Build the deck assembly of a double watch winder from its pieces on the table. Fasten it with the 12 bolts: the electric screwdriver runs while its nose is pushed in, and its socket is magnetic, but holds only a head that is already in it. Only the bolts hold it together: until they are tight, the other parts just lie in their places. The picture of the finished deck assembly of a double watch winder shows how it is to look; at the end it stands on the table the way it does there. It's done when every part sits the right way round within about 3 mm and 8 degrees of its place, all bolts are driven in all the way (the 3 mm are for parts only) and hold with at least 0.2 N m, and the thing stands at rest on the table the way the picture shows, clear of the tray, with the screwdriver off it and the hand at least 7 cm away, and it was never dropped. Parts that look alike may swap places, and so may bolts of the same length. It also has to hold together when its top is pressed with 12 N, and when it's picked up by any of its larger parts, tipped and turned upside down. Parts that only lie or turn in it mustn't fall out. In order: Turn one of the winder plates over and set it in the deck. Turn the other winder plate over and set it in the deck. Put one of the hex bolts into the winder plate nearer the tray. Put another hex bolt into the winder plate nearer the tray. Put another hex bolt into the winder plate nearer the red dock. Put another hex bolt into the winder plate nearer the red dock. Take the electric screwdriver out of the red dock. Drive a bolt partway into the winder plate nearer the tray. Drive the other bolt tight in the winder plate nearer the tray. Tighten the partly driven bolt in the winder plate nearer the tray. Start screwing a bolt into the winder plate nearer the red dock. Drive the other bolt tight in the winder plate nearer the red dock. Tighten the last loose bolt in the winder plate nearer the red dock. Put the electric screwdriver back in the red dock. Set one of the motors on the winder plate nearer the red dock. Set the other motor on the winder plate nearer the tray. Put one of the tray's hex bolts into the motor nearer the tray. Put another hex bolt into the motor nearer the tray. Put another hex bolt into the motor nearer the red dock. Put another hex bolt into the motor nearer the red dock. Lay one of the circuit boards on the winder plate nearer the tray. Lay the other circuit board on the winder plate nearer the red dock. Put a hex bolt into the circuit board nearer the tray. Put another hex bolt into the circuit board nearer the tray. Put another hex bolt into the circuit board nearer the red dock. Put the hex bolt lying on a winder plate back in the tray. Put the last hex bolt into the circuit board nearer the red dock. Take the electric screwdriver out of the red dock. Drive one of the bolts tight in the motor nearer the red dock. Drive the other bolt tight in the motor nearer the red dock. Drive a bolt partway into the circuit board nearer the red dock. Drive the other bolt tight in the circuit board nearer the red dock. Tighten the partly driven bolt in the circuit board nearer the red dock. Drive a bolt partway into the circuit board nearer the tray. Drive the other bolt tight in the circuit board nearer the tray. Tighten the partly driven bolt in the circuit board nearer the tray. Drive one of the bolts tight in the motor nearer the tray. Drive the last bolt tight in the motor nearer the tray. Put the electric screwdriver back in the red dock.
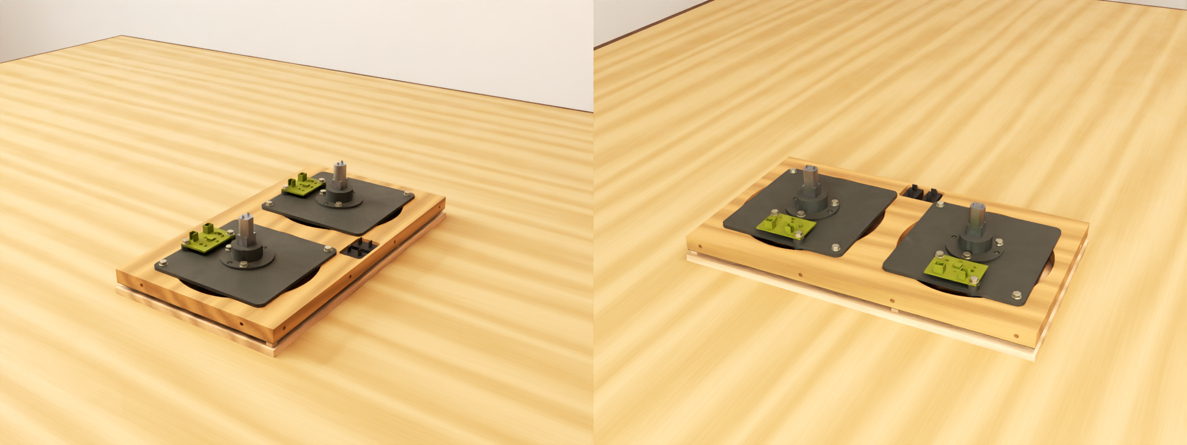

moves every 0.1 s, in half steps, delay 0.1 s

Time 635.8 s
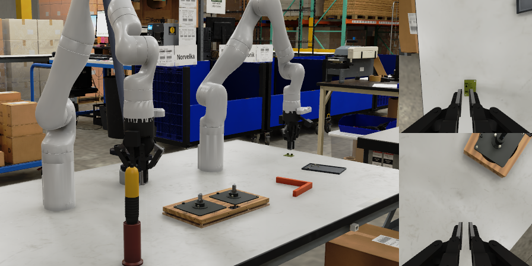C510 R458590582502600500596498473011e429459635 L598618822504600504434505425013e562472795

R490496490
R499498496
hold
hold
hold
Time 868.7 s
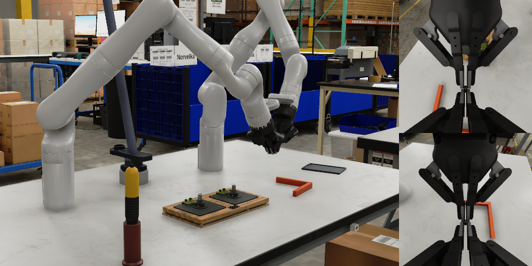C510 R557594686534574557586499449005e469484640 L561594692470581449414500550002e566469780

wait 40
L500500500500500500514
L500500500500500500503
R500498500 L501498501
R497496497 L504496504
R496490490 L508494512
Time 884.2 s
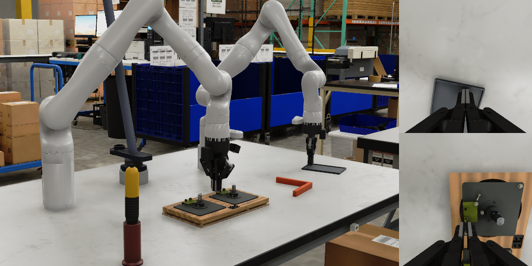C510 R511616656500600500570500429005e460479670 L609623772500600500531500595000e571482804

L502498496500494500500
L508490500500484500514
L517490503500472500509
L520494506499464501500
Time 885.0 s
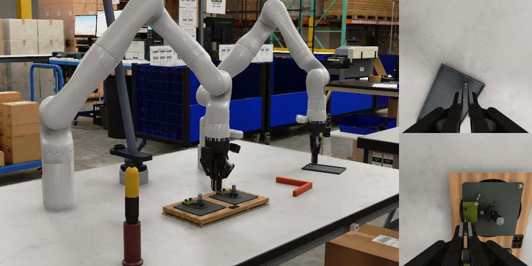C510 R511616656500600500570500429005e460479670 L613621773500600500505500600008e571481801

hold
hold
hold
hold
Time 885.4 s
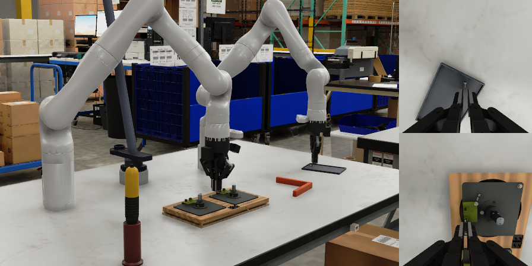C510 R511616656500600500570500429005e460479670 L613621773500600500506500600008e571481801

hold
hold
hold
hold
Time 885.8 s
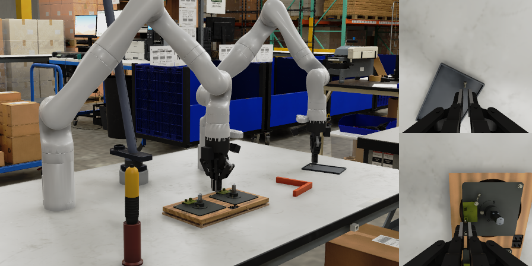C510 R511616656500600500570500429005e460479670 L613621773500600500506500600008e571481801

hold
hold
hold
hold
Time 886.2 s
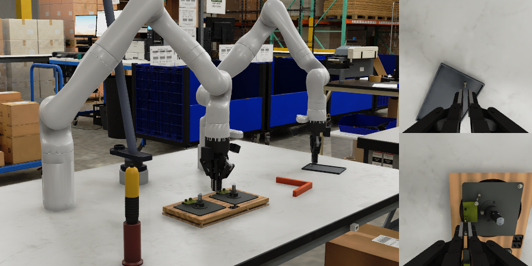C510 R511616656500600500570500429005e460479670 L613621773500600500506500600008e571481801

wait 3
R499500501 L500504500
L499506499500498500500
R497500503 L499512499
L499514499
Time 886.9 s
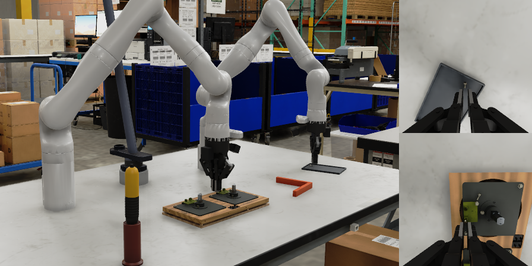C510 R511616656500600499570499429005e459479670 L613622773500600500505500600008e572481801

L499514499
R501502501 L499510499
R500504500 L501506501500498500500
R500506500
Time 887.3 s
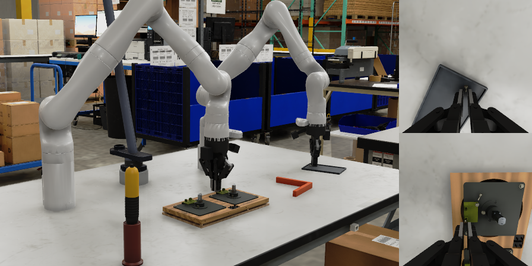C510 R511617657500600499570500429005e460479670 L613625772500600500505500600008e574482801

R499504499
R499504499
hold
hold
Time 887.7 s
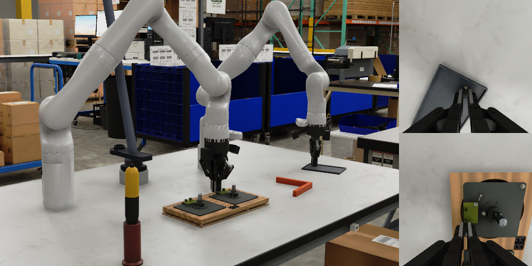C510 R511617657500600500570500429005e460479670 L613625772499600499504501600008e574482801

R499504501
hold
R496504501
hold
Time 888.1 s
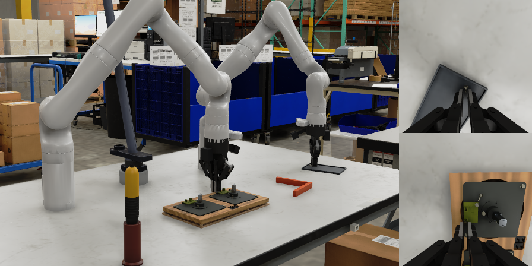C510 R511617657500600500570499428005e460479670 L613625772499600499504501600008e574482801

R496504498500500500500
hold
R499504499
R499502499
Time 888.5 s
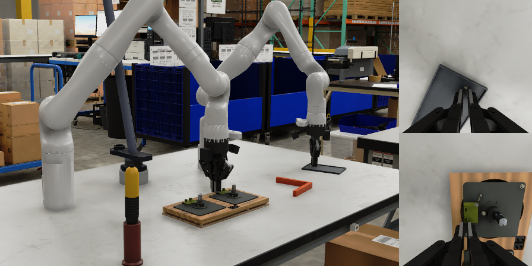C510 R511617657501600500570499428005e459479670 L613625772499600499504501600008e574482801

hold
hold
hold
hold
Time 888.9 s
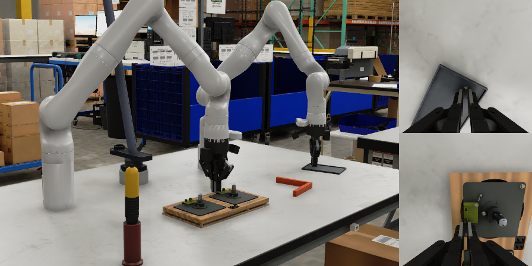C510 R511617657501600500570499429005e460479670 L613625772499600499504501600008e574482801

hold
hold
hold
L501502501500500500495
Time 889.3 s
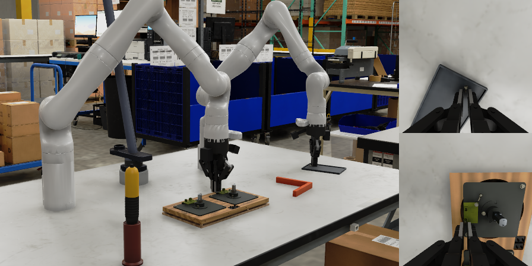C510 R511617657501600500570499429005e460479670 L613625772499600499504501600008e574482801

hold
hold
L500502500
hold
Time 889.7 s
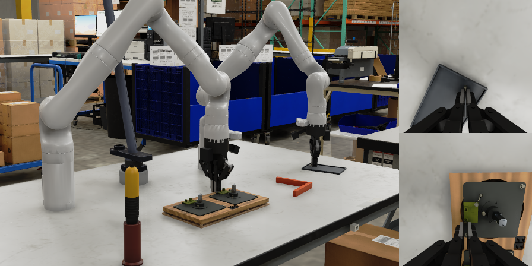C510 R511617657501600500570499429005e460479670 L613625772499600500504501600002e574483801

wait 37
R499502499499500501514
R499502499499500501505
hold
R499504501500500500500
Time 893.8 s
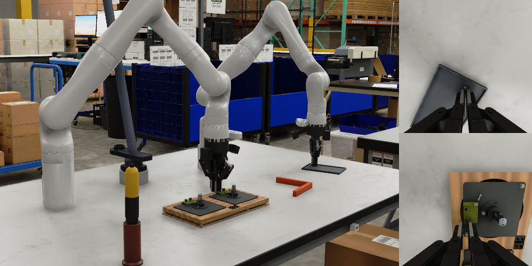C510 R510618656500600499570499428011e460479670 L613625772499600500504501600002e574483801

hold
R501496501 L500500500
R501490501 L500494500
R503476500 L497480497
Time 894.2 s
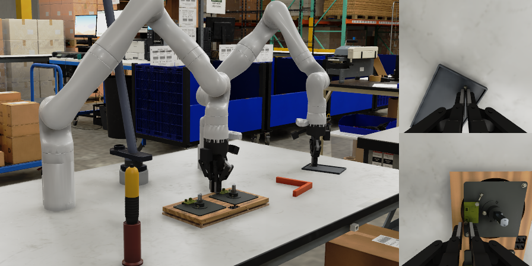C510 R510617657500600499570499428011e459479670 L613624772499600499504501600002e574482801

R501460499 L496462493499498501500
R508448500503498497500 L485454478496490504500
R517446506506496497500 L473458457491482505500
R531452512510496493500 L460462436488476508500
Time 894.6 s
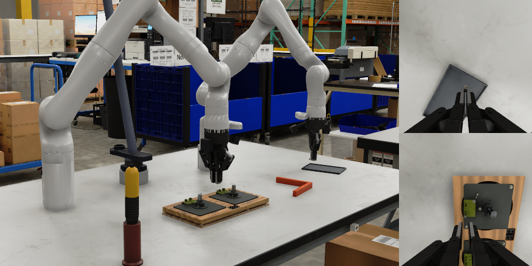C510 R512607657502600501571499429011e454474668 L610616767498600496497504600002e568477800

R540464523516494491500 L453464426487472512500
R547474527522492488500 L450466420485470514500
R547478527523490487500 L449470419485470514500
R549476526522490485500 L449472419485470514500
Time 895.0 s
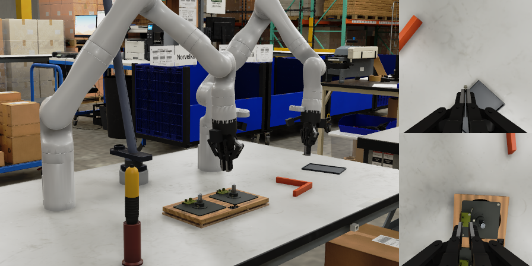C510 R523600663511598517576503435011e454472660 L598608749491598484472512595002e563473796

R549476529522492485500 L448474420485470516500
R551474529520492484500 L448476420487470518500
R551476529520492484500 L445478420487470518500
R553476530520492484500 L446478419487470518500
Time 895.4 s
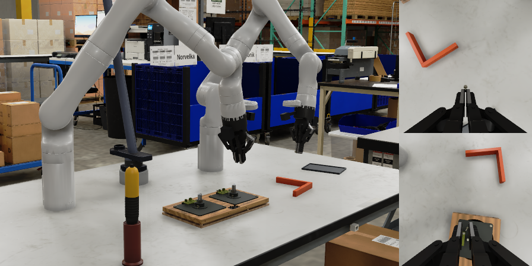C510 R533595669519593530579503439011e456473653 L588603734484595474452515586002e561470793

R550478527522492485500 L448476420487470518500
R551478529522492482500 L450476420488472519500
R551478526522492482500 L450478420489472521500
R550478527522492482500 L448482417491472522500
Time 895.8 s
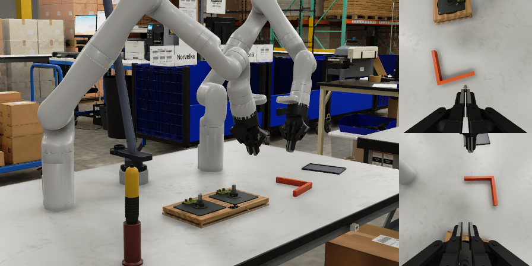C510 R544590675528585545584502445011e460475644 L576598717478590463433513573002e561469789

R549480526519494482500 L448482415489470524500
R543488528516494485500 L448484415489472524500
R536500530512496489500 L449486416489472524500
R527516524507498493500 L457490433492478518500
